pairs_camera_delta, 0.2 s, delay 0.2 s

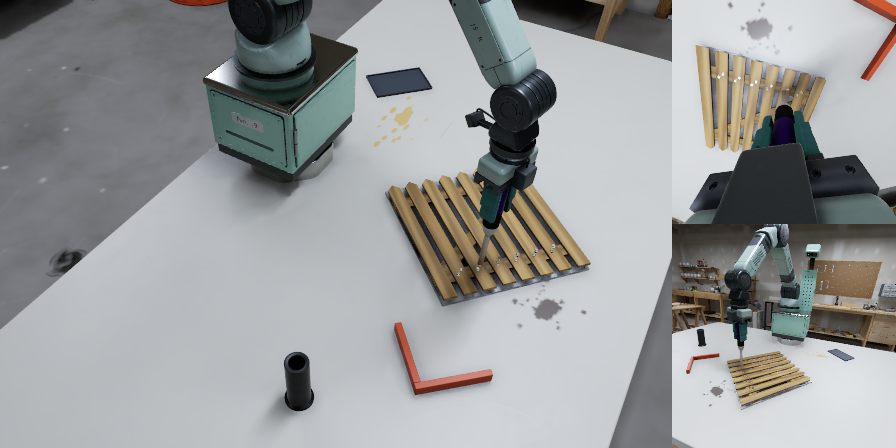R 273 -28 1109, 0 69 72, -75 48 -46, 29. Camera 958, 0 -69 -72

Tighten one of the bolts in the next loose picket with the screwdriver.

position x=+0 y=+1 z=+4 rotation rx=+0.1 ry=+0.1 rz=-0.1 grip=-29
